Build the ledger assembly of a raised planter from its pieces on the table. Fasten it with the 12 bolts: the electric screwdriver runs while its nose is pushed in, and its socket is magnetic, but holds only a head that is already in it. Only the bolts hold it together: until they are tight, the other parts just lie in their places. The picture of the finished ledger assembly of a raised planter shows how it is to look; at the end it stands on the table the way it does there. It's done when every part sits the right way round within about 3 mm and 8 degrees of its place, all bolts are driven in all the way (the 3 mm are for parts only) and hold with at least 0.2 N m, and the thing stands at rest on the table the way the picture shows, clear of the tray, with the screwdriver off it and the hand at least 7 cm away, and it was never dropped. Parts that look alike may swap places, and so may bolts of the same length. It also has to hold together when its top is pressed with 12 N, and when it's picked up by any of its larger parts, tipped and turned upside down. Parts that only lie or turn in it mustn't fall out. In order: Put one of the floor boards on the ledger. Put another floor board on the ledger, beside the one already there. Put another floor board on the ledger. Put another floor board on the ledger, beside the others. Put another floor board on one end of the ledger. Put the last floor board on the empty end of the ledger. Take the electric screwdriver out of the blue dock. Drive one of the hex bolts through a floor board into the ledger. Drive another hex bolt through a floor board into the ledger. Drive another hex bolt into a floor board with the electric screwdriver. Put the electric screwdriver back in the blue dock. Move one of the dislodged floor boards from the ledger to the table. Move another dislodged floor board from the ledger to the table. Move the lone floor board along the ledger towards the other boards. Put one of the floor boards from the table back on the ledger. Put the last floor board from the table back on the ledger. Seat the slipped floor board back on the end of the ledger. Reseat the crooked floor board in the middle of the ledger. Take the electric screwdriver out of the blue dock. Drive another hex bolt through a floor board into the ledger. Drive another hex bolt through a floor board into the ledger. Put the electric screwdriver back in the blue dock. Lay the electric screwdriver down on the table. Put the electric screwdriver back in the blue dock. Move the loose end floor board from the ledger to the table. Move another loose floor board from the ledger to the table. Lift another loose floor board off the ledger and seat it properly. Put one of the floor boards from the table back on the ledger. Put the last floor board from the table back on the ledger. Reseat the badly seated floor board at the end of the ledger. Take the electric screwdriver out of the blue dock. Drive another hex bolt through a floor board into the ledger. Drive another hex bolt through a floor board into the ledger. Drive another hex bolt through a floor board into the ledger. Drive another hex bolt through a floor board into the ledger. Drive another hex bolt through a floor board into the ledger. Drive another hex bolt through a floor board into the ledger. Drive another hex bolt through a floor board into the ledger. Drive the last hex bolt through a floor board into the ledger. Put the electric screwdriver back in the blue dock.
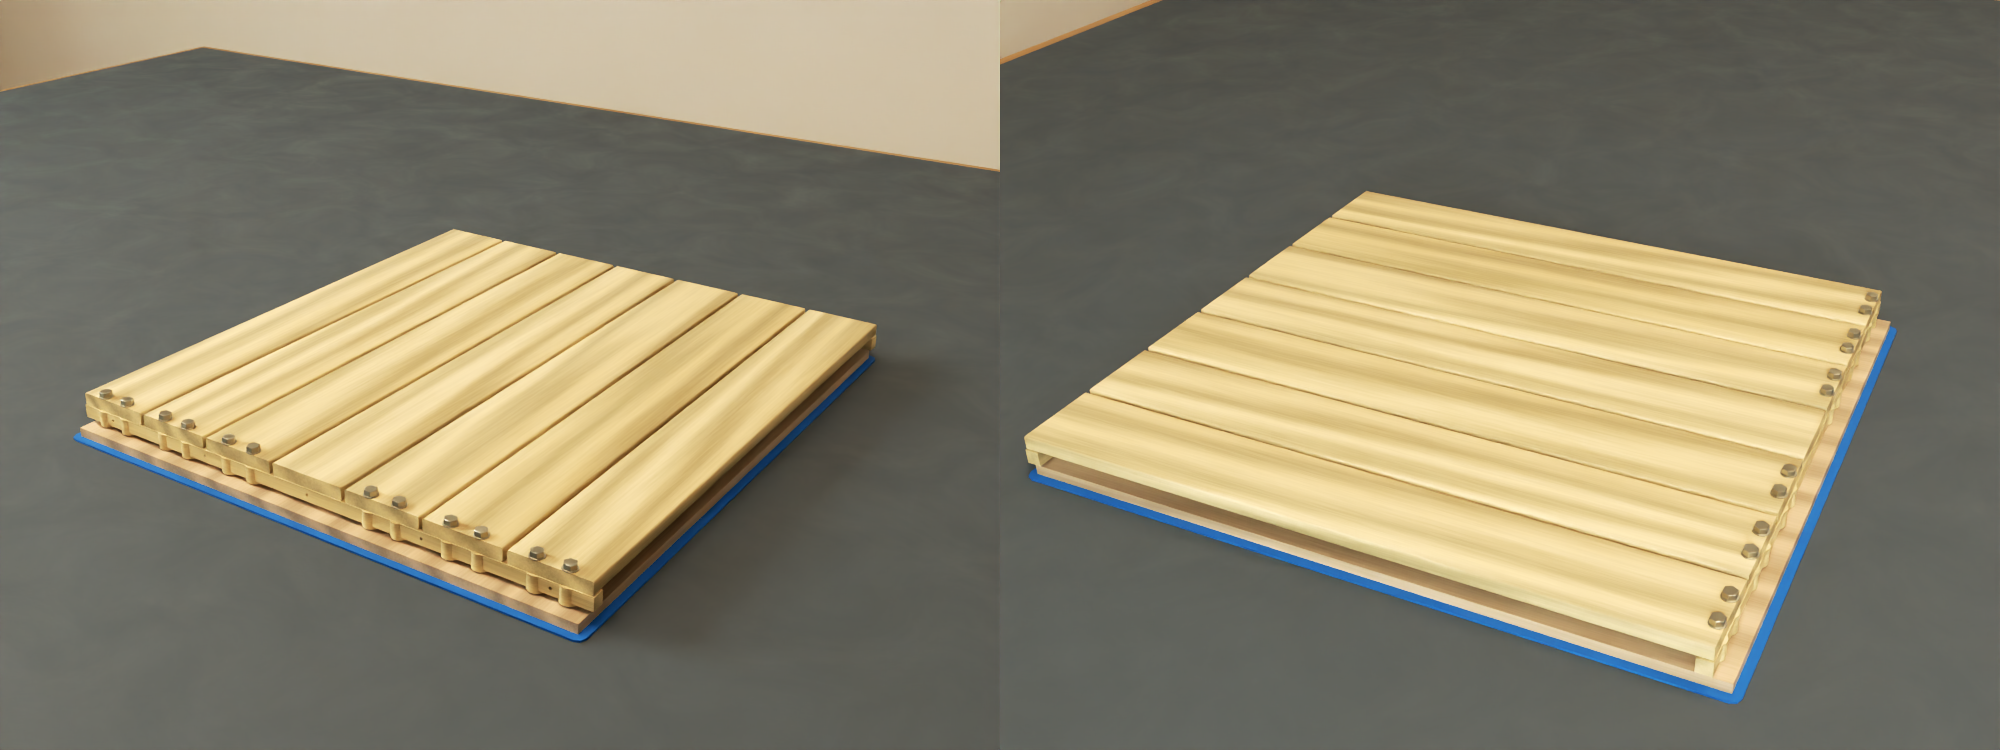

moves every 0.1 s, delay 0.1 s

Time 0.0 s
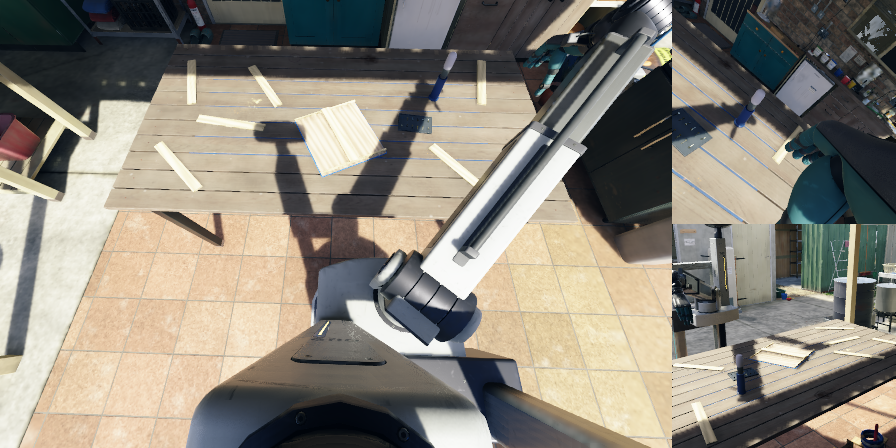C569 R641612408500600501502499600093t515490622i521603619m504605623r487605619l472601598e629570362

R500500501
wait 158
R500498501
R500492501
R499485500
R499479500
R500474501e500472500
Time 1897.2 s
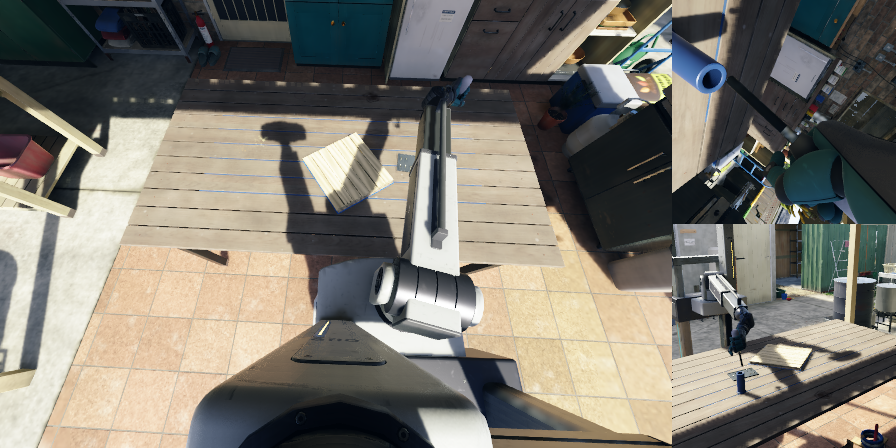C569 R638664444596529499495519598000t536563603i519531573m505529574r491525570l480528572e586636395

R486510490492497517500
R484512488493496517500r499504486
R483514487493495517500
R482518486493494517500
R481521486494494518500r500504486
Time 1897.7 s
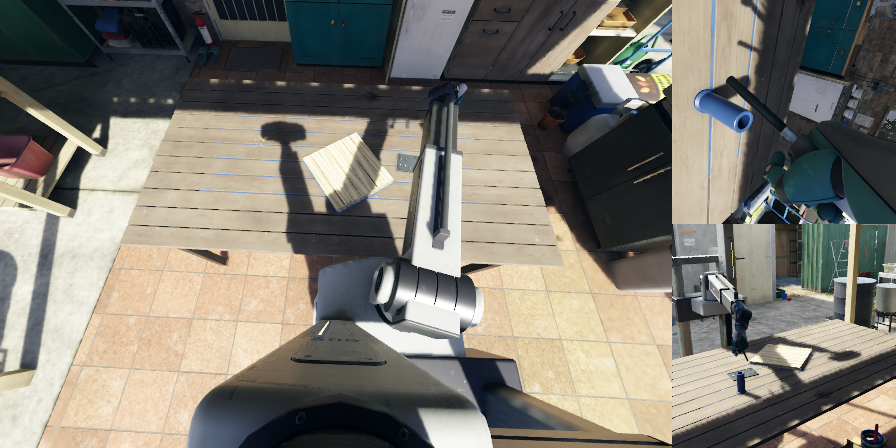C569 R628672438583556501479529593000t536563603i519531573m505529574r491525570l480528572e588630389

R480522487495494518500
R480524487495493518500
R481526485496492517500
R482528484497492517500i500498495l503499475
R481531485498492518500
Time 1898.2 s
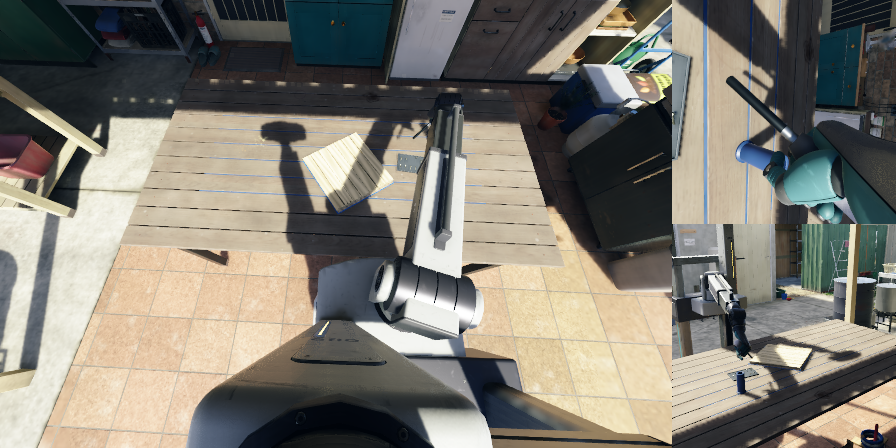C569 R617687431562578506458527587000t536563603i519531573m505529574r492526570l480528572e592634382

R480533487499492518500
R482531490500492515500
R486530492500493513500r499504486
R493525496500496509500
R498519499500498505500
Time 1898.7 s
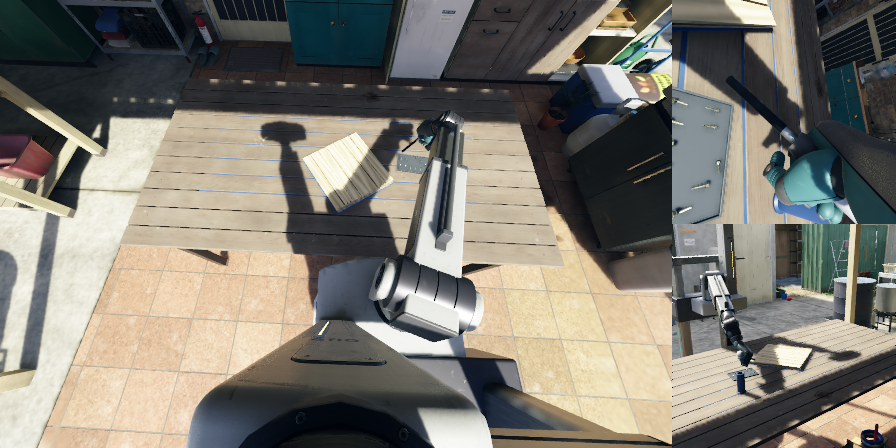C569 R608703426541590513442515580000t536563603i519531574m505529574r492526570l480528572e597646377

R499509501
hold
R500499500500500501500l502499476
hold
Rr498504486
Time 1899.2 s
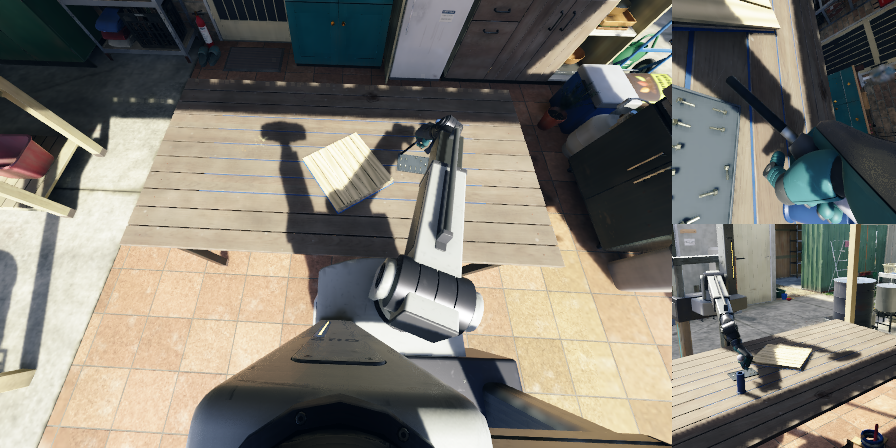C569 R607705426539591513441513580000t536563603i519532574m505529574r492526570l480528572e598648377

hold
hold
hold
hold
Ri501499495r499504485
hold
Rr500504485
hold
hold
hold
Rl503499475
hold
Rr499503485
hold
hold
hold
hold
hold
Ri500498494
hold
hold
hold
hold
hold
Ri500498495r499503484
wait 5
Rl502499476
Ri500499495
hold
hold
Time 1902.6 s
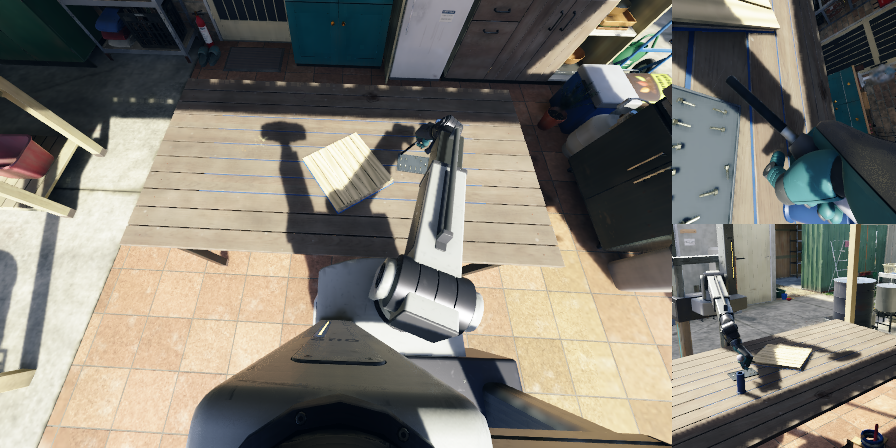C569 R607705426539591513441513580000t536563603i519532573m505529574r492525570l480527572e598648377

hold
Rl503499476
Ri501499495r499504485
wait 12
Ri500498495
hold
Rr500504485
hold
hold
hold
hold
Rr499503485
Rl502499476
hold
Rr498504485
hold
hold
hold
hold
Rl503499476
hold
Ri501499496
Rr500504485
hold
hold
hold
hold
hold
hold
Ri500499495
hold
hold
Rr498504485
R501498498499502502500
R503496495496505506500
R505496492494507510500
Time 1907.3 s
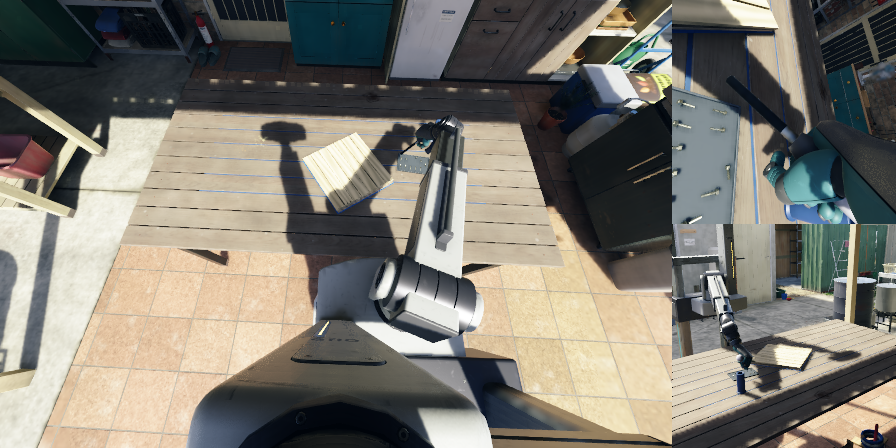C569 R608705425535593510443513581000t536563603i519532573m505529574r491526570l480527572e599647377

R505497490493509512500
R505498489492511513500
R503498488491511514500l502499476
R502498487491511513500r500504485
R501499485490511512500
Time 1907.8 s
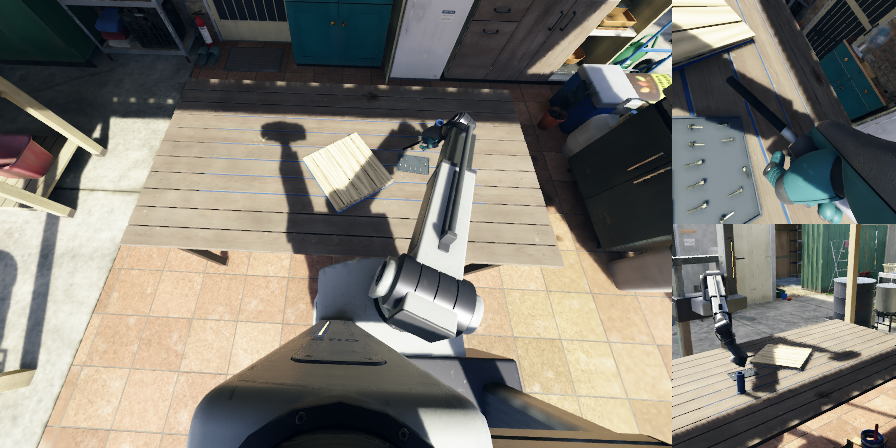C569 R609704418512599491457513589000t536563603i519532573m505529574r491526570l480527572e608645377

R500499485490512512500
R499498485490512512500
R498498484490512512500
R497499484490512511500l503499476
R496500483490512511500
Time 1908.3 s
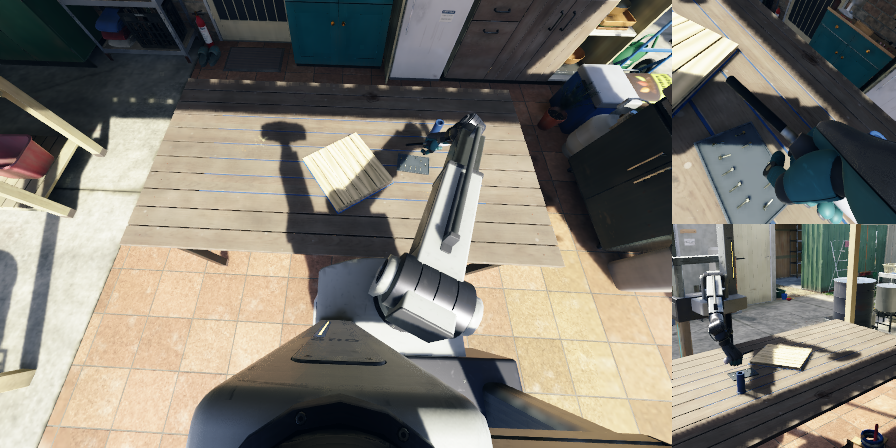C569 R607704407483594472475524594000t536563603i519532573m505529574r492526570l480527572e613645375

R495500482490512511500i501498496
R494501482490512510500
R493501483490512510500
R492501483490513510500
R492502484490513510500
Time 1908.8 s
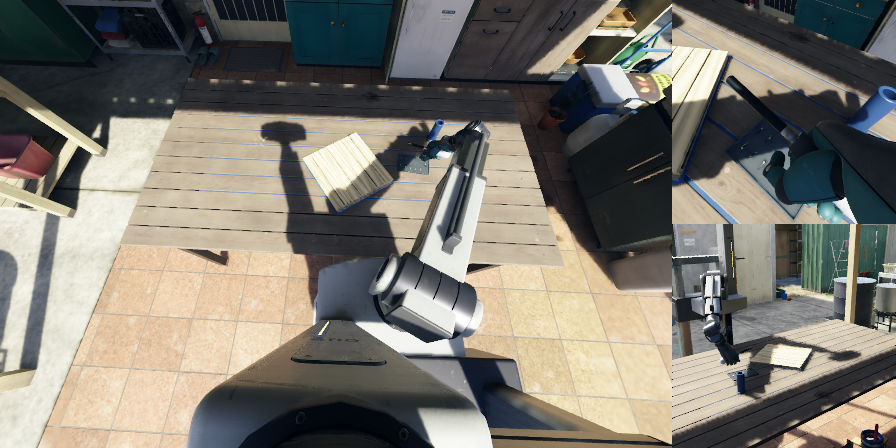C569 R602704398460584463490536593000t536563603i519531574m505529574r492526570l480527572e616647370

R491501484490513510500
R489499484490513510500i500498496
R489498484490513509500r499503485
R489498486490513509500
R488498487490513509500
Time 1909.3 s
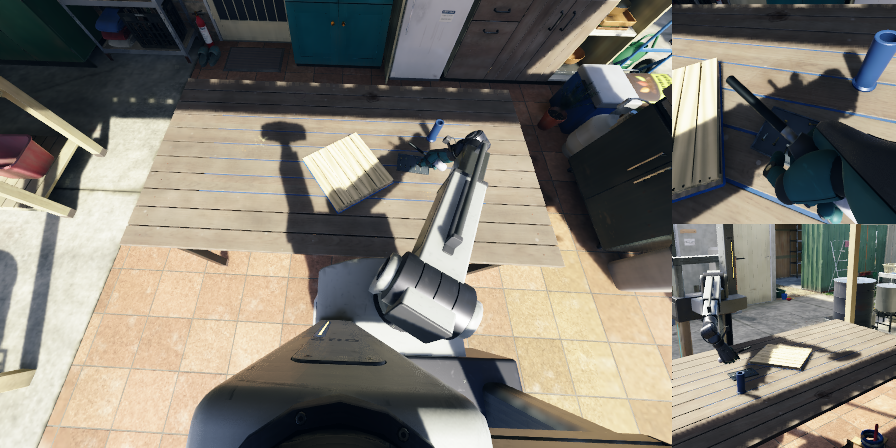C569 R595703388434565462506554584000t536563603i519531574m505529574r492526570l480527572e616650363

R488498487490513509500
R487497487491514509500
R485495487491514509500i500499495
R484495488491514509500
R485495489491514509500
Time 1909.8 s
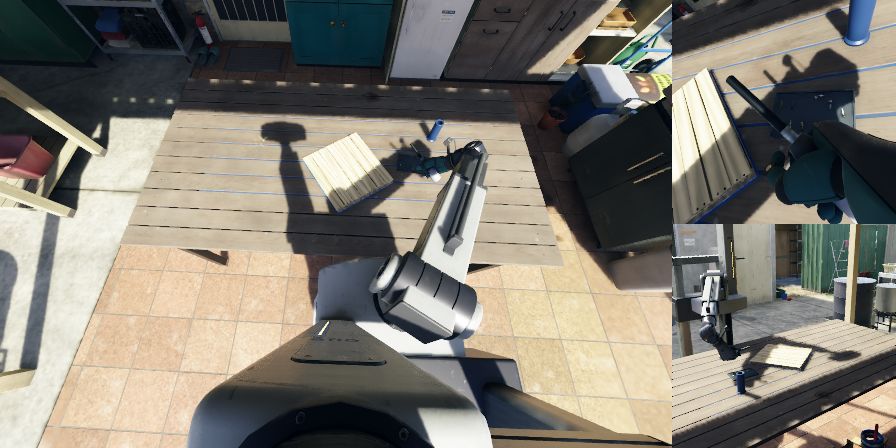C569 R587701382417548471515568572000t536563603i519531573m505529574r492526570l480527572e613652355

R485494491491514509500
R485493493492513509500
R484493494492514509500
R484493496492514509500
R484492497492514509500
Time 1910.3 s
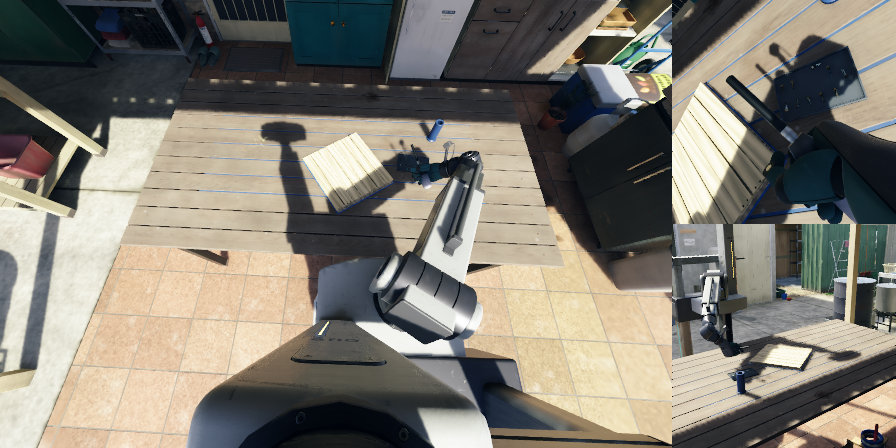C569 R577697379404527491518582554000t536563603i519531573m505529574r492526570l480527572e608653346

R484491499492514509500i501499496l502499476
R485490500493514510500
R486490500493515510500
R487491501493515510500
R486491502493514510500
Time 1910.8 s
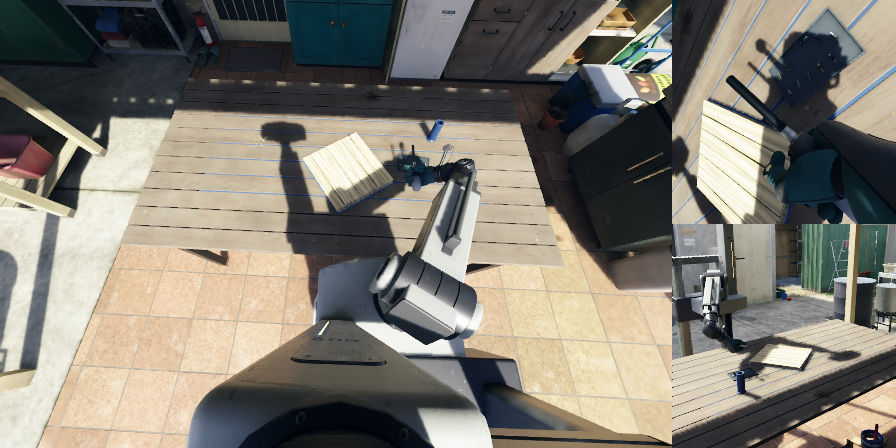C569 R570691379401510514515591539000t536563603i519531573m505529574r492526570l480527572e602653339

R488490505493514510500
R490488508493514510500l503499476
R492488510494514510500
R492489512494514511500
R494490516494514511500
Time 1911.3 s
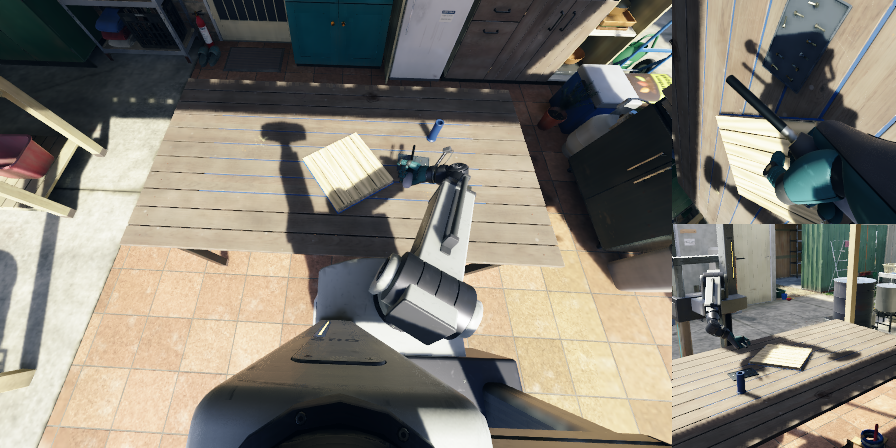C569 R564685385408493539504597525000t536563603i519531573m505529574r492526570l480527572e596652335

R496490519494514511500
R497489520494514511500
R498489520494514512500
R498488520494514512500
R499487521494514512500
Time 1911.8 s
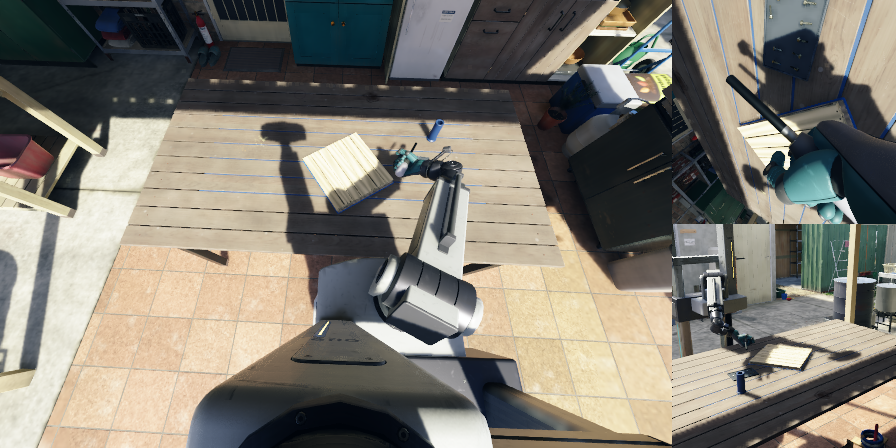C569 R563678397426479565485598514000t536563603i519531573m505529574r492526570l480527572e591651337

R500487520494514512500
R501488519495514512500
R503489518495514512500
R504491518495513513500
R505492517495513513500i500499496
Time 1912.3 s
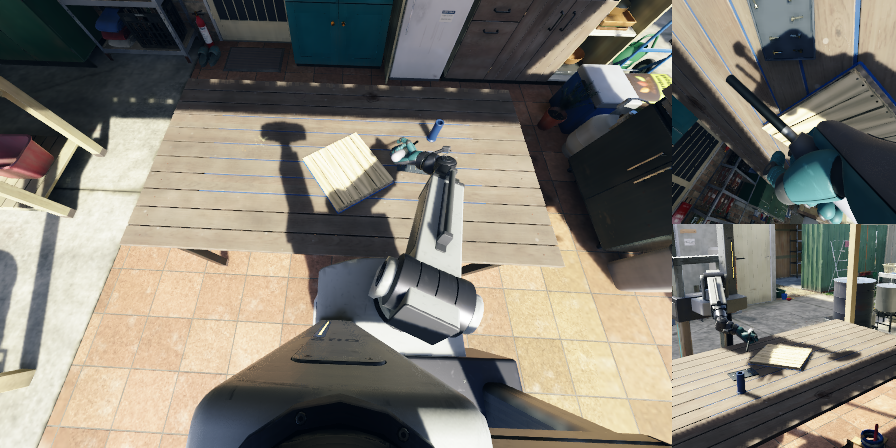C569 R565672407449472581467594511000t536563603i519531573m505529574r492526570l480527572e587650340

R506493516495513513500
R506494514495513513500r500503484
R507495513495513513500
R508496512495513514500
R509497511495512514500
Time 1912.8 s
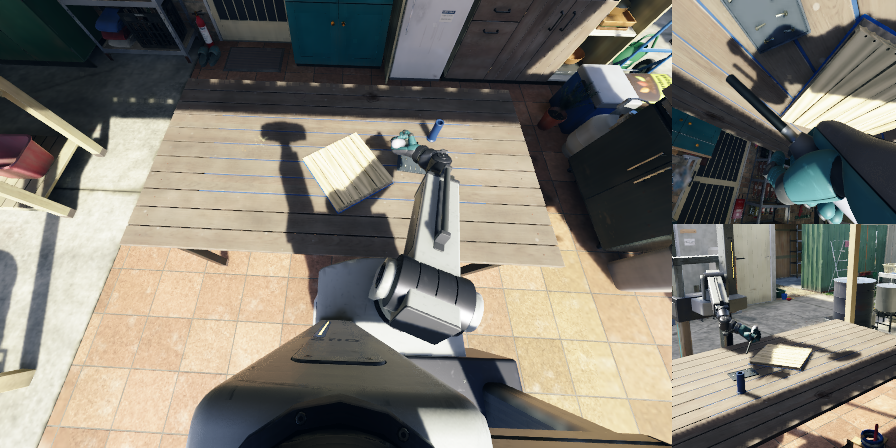C569 R570668415481470593445582515000t536563603i519532573m505529574r492526570l480527571e583649342

R510499509496512514500
R512500507496512514500
R513501506496512514500
R513501505496512514500
R513503503495512514500
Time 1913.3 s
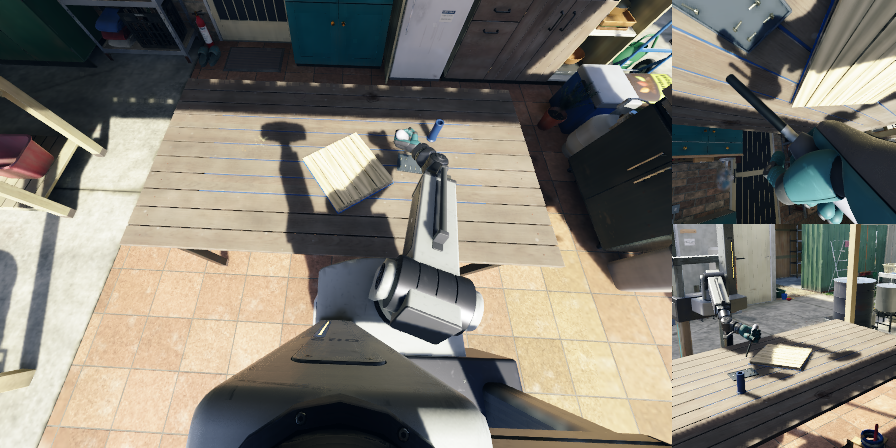C569 R577669419507475596430568523000t536563603i519532573m505529574r492526569l481527571e582650342

R513504500496512514500
R513505498496512515500i501498497
R513508496496512515500
R514510495496512515500
R515511495497512515500
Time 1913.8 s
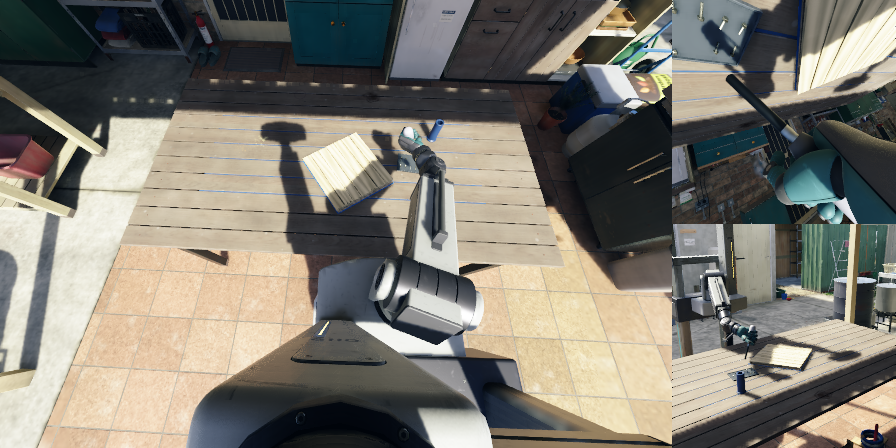C569 R585673417533487593420549535000t536563603i519531574m505529574r492526569l481527571e580652339

R517511496497511515500
R517512497497511515500
R517513498497512515500
R517513499497511515500r499503485
R515514499497509513500i500499496
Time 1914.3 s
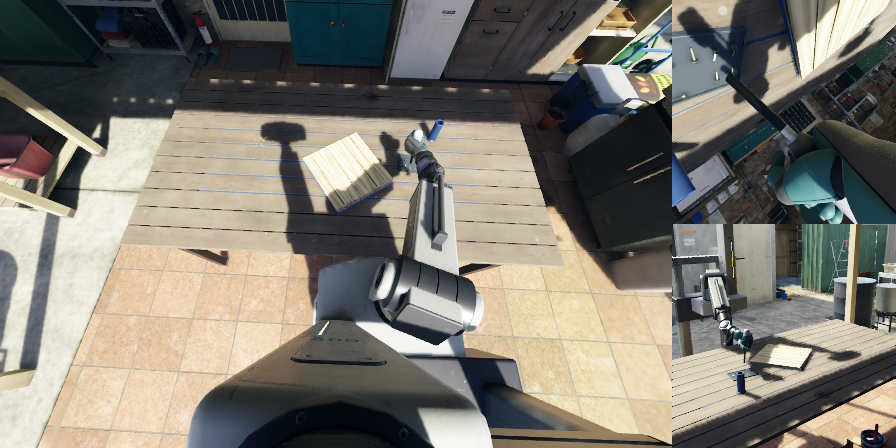C569 R595680415554503584418527551000t536563603i519531574m505529574r492526569l481527571e582656338

R512515499498507510500
R508512499498504506500
hold
hold
hold
Rl502500477
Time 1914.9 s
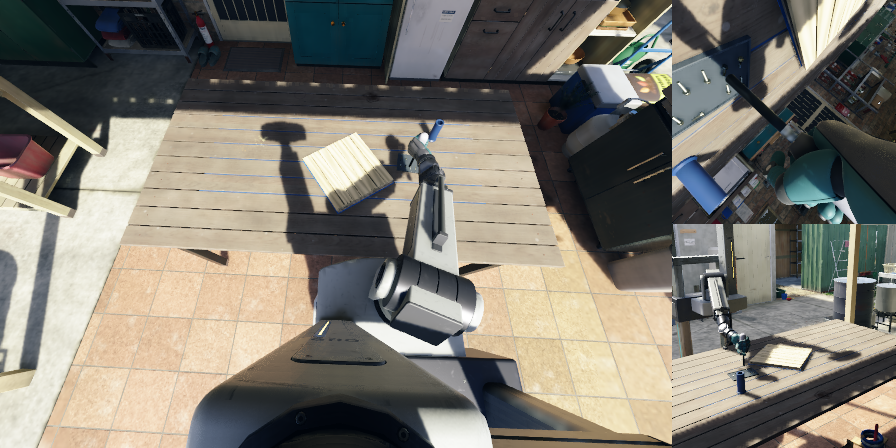C569 R599685414558510581419521556000t536563603i519531573m505529574r492526569l481527571e583659339

hold
R500500501
hold
hold
Rr500503484l503500477
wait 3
Ri501499496
hold
R500502501
R500504501
R500505500r499503484l502499477
R500506500
R500506501i501499497
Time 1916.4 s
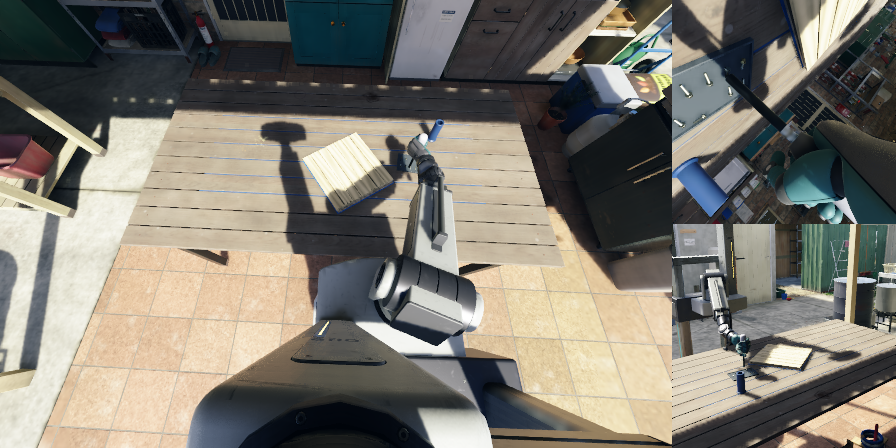C569 R599687414558510581419521556000t536563603i519531573m505529574r492526569l480527571e583661339

R500505501l502500478
R500505500
R500506500
R500506500
R500504501
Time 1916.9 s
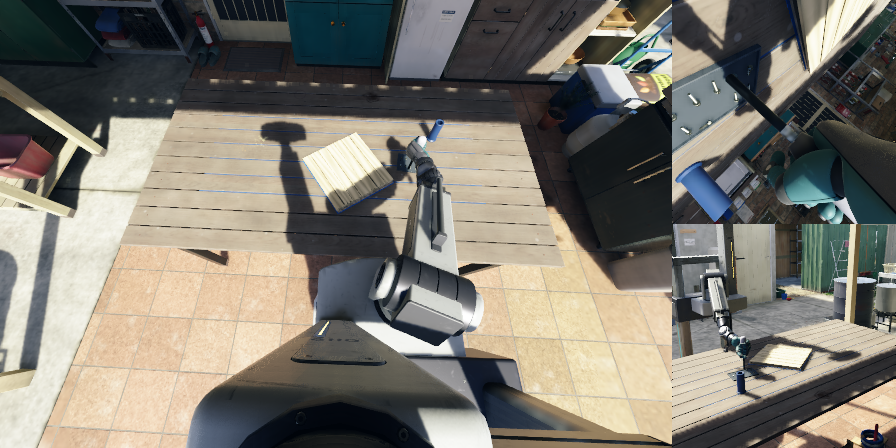C569 R599690414558510581420521556000t536563603i519532574m505529574r492526569l480527571e583663339

R501503501
R501503501i500499496
R500503501
R500502501
R500502501
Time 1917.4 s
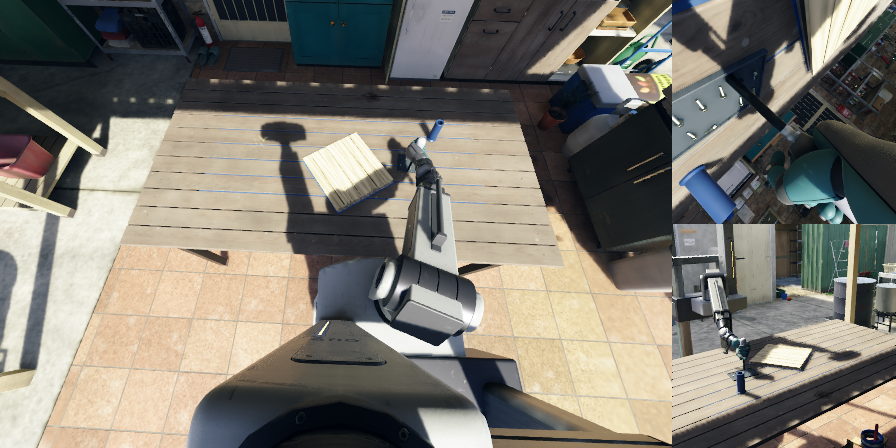C569 R599692414558510581419521555000t536563603i519532573m505529574r492526569l480527571e583665339

hold
R500500501r500503484
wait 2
R500500500
hold
Ri500498497
hold
R500500499
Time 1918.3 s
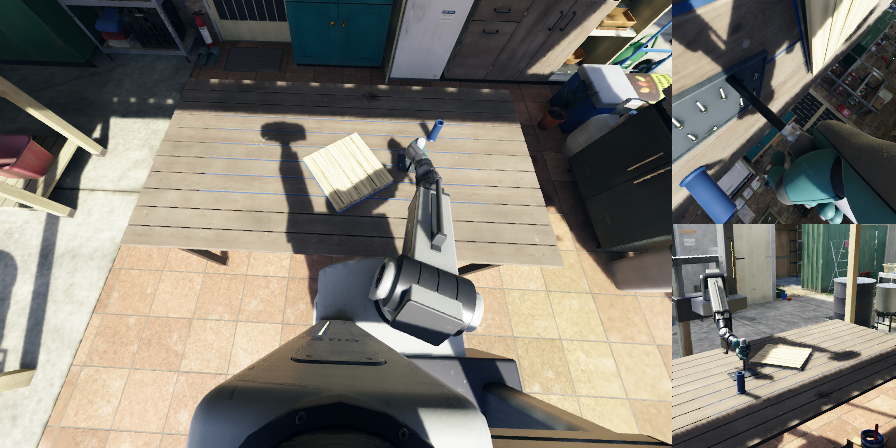C569 R599692414558510581419521555000t536563603i519531574m505529574r492526569l480527571e583665339

R500499497
R501499495i501499497
R502500494l503500478
R504501493
R505501491
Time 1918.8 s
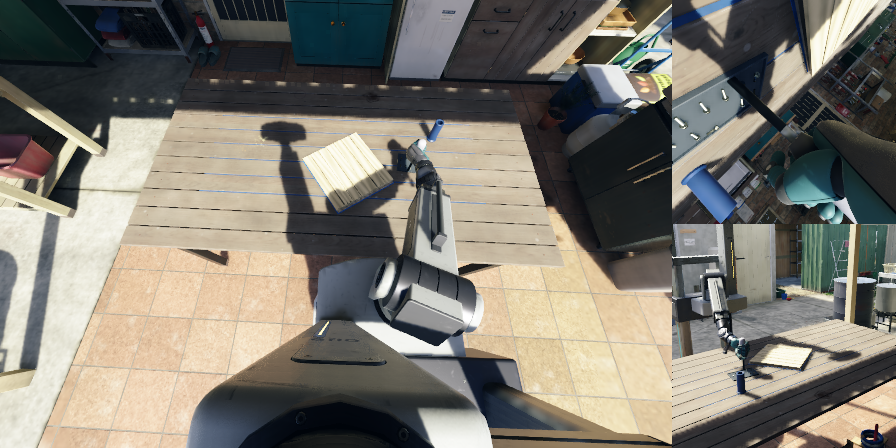C569 R600692411559509581420520556000t536563603i519532574m505529574r492526570l480527571e584665337

R505500490
R505500491l502500478
R505501491
R506501491i500498496
R506500491
